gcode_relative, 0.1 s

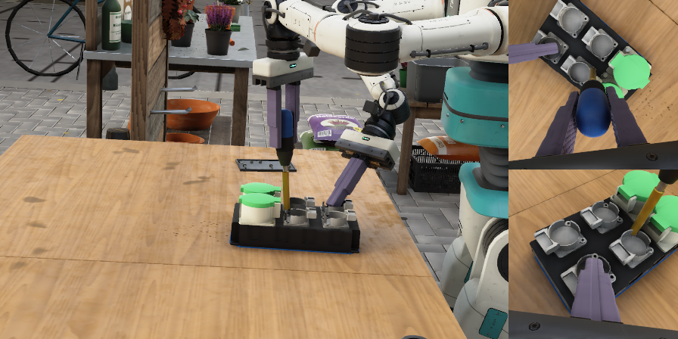R 349 118 827, 42 57 -70, 80 -60 0, 0. L 460 147 960, -6 -5 -100, 59 80 -7, 36. Base. Camera 337 1789 1363, 10 -96 -27, -99 -12 6

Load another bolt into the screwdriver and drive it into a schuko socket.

T2 G91 G1 X0.0 Y0.0 Z0.0 A0.0 B0.0 C0.0 S26.3
